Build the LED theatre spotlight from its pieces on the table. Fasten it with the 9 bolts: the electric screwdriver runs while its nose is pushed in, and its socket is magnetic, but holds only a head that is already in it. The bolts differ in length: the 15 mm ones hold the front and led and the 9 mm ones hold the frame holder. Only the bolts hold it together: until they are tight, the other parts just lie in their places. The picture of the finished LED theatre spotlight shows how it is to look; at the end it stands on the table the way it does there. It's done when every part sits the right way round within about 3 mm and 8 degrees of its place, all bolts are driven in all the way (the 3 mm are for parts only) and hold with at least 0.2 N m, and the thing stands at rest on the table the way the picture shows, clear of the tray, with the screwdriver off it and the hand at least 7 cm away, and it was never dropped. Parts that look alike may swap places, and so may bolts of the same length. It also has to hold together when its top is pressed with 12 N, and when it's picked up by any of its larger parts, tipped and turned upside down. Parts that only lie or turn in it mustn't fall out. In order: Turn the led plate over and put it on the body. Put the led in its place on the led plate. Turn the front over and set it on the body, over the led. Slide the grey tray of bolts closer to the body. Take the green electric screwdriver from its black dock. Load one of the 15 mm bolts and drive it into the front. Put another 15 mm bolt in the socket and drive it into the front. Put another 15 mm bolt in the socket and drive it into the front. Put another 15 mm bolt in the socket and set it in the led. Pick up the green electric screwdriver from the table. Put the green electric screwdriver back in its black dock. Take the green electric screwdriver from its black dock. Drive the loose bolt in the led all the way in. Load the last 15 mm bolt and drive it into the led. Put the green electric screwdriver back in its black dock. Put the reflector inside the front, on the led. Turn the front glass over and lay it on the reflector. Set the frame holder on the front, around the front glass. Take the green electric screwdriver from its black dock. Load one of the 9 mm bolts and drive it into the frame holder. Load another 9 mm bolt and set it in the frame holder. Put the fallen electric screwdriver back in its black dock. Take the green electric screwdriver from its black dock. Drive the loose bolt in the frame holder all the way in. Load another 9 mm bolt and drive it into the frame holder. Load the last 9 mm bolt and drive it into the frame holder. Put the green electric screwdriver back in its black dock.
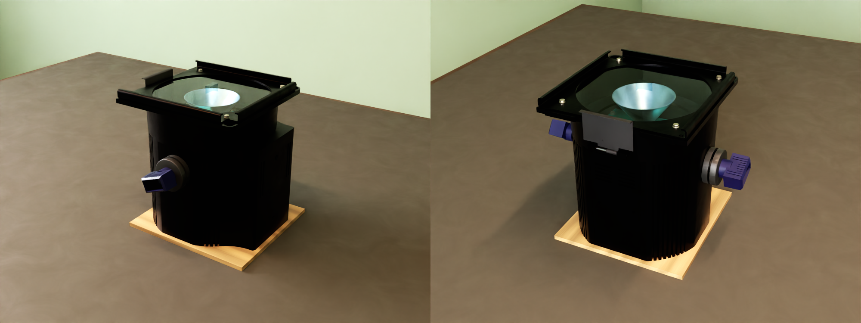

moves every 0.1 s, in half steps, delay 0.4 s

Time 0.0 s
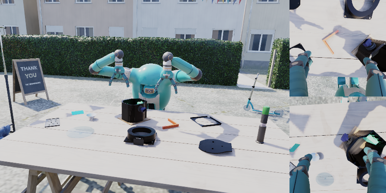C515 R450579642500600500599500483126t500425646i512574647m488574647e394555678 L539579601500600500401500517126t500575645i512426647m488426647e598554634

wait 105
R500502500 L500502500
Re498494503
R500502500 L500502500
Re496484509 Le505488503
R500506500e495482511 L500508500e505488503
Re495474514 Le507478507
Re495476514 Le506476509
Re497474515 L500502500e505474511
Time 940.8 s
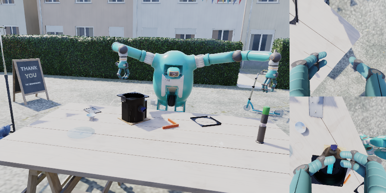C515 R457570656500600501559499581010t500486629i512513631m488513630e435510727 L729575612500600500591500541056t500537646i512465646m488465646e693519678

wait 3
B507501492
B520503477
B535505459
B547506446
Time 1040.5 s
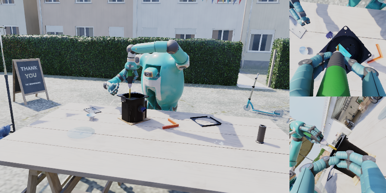C515 R443594660551496414452582468000t500496628i512504630m488504630e435591782 L473569631497600501599503488026t500522644i512478646m488478646e545504604

R522502462506500492500 L444464532515500510500e466496520
R519496469505500493500 L429480539518500510500
R511490481503500495500 L429486536516500511500
R507484490 L446494528513500509500
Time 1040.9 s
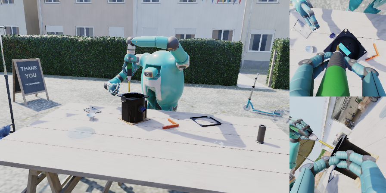C515 R446594656551496414456584470000t500496628i512504630m488504630e435592780 L471554632495600503599506488026t500522644i512478646m488478646e545498606

R505480493 L467494519508500506500
R502482497 L486496510
R501486498
hold
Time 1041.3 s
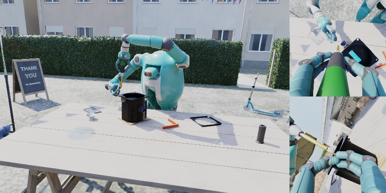C515 R449593650551496414460587472000t500496628i512504630m488504630e433593775 L456550640487598515598514489026t500522644i512478646m488478646e536500611

hold
R500500500
hold
hold
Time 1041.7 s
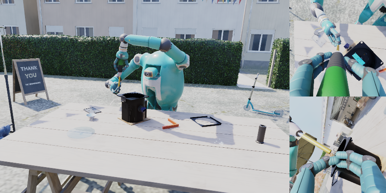C515 R450589650551496414459587472000t500496628i512504630m488504630e431591774 L453550642486597517598516490026t500522644i512478646m488478646e533501612

hold
hold
hold
R502500501
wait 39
R501496498498498503500
R502492497497498508500
R504490498
R504492498499500502500
R501494498
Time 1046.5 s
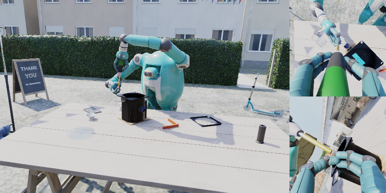C515 R450589650551496414459587472000t500496628i512504630m488504630e431591774 L453550642486597517598516490026t500522644i512478646m488478646e533501612

R501496498
R502498497
R505498496
R505498496 Lm500517494
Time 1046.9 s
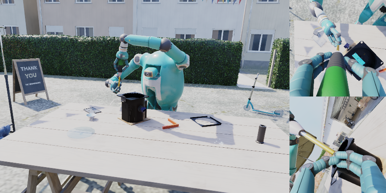C515 R450588649552497414457585471000t500496628i512504630m488504630e430590773 L453550642486597517598516490026t500522644i512478646m488478646e533501612

R505498496
R501498498505498506500t500503498i500497499m500497498 L500498500500506503500
R499498502509498511500 L500498500499516504500
R499496502512498514500 L500498500497532508500e502502497
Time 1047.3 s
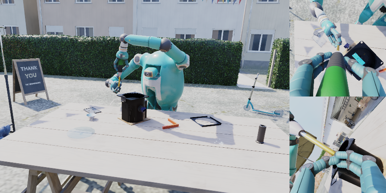C515 R451587648551497414457585471000t500496628i512504630m488504630e430590773 L453550642486597517598516490026t500522644i512478646m488478646e533501612

R499498502512500514500t500502499i500499499m500499499 L500500500496546509500
R499498502509500508500 L500500500495552511500
L500500500493554510500
R500498500 L500500500493554510500
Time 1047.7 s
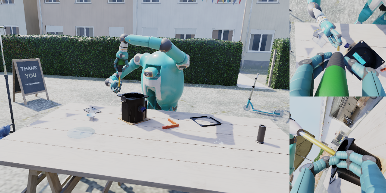C515 R451587648552502415453584473000t500496628i512504630m488504630e427586773 L454549642485597518597517484026t500522644i512478646m488478646e534502612

L500498500495554511500e498510496
R500498500 L500498500495554511500
Ri500498499m500497499 L500498500495554511500
Rt500502499i500497499 L500498500495554511500
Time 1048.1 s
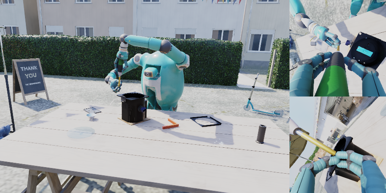C515 R451587649552510415448583478000t500496628i512504630m488504630e422579773 L454550642486597519583522449026t500522644i512478646m488478646e533504611

Rt500503499 L500500500495554511500e497508498
Rt500503498 L500500500495554511500
Rt500501499i500498499m500498499 L498500499496550509500
R500498500504500505500 L500498500497522505500
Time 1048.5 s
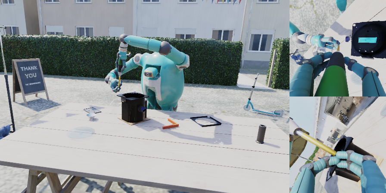C515 R451587649552510415448583478000t500496628i512505630m488504630e422579773 L453549642486597521554525420026t500522644i512478646m488478646e532507610

R498498499509498511500t500502499 L500500500501490498500
R497498500511498512500i500497499m500497499 L500500503503470495500
R499498502510500510500t500503498 L499500502505460493500
R499498502507500507500t500502499 L500500503503472495500
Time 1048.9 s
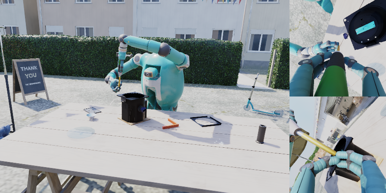C515 R451587649552510415448583478000t500496628i512504630m488504630e422579773 L453550641488597522516524404026t500522644i512478646m488478646e531509610

R500498500t500503498m500497498
Rt500502499i500497499m500498499 L500500500
hold
hold
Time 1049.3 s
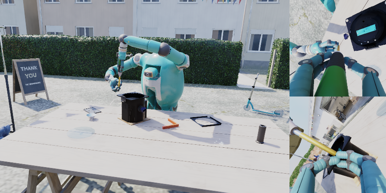C515 R450587649552520417442580484000t500496629i512505630m488504630e417571772 L453550642487597521533524409026t500522644i512478646m488478646e531508610

hold
hold
hold
hold
